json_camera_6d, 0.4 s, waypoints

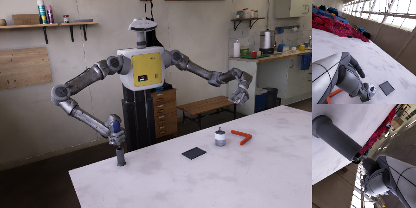R -223 191 1171, -38 31 -87, 92 11 -37, 0, tips 23 67 114, 22 43 71, 6 42 71, -10 35 69. L 456 -9 1440, -73 68 -8, -34 -26 90, 6, tips 17 -35 122, 18 -67 123, 7 -47 80, -11 -44 71. Base. Camera 1427, -7 -95 -29
{"right": {"position": [-0.223, 0.191, 1.171], "rotation": [0.013, 0.945, 0.327, 0.923, 0.114, -0.367], "gripper": 0.000, "thumb": [0.023, 0.067, 0.114], "index": [0.022, 0.043, 0.071], "middle": [0.006, 0.042, 0.071], "ring": [-0.010, 0.035, 0.069]}, "left": {"position": [0.456, -0.009, 1.440], "rotation": [-0.591, -0.691, -0.417, -0.340, -0.256, 0.905], "gripper": 0.006, "thumb": [0.017, -0.035, 0.122], "index": [0.018, -0.067, 0.123], "middle": [0.007, -0.047, 0.080], "ring": [-0.011, -0.044, 0.071]}, "base": [0.000, 0.000, 0.000]}

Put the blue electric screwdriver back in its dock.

{"right": {"position": [-0.221, 0.212, 1.177], "rotation": [0.016, 0.943, 0.334, 0.924, 0.114, -0.366], "gripper": 0.000, "thumb": [0.028, 0.089, 0.094], "index": [0.022, 0.046, 0.056], "middle": [0.006, 0.048, 0.062], "ring": [-0.011, 0.047, 0.058]}, "left": {"position": [0.456, -0.009, 1.441], "rotation": [-0.590, -0.692, -0.416, -0.339, -0.255, 0.905], "gripper": 0.006, "thumb": [0.017, -0.035, 0.122], "index": [0.018, -0.066, 0.124], "middle": [0.007, -0.047, 0.080], "ring": [-0.011, -0.044, 0.070]}, "base": [0.000, 0.000, 0.000]}
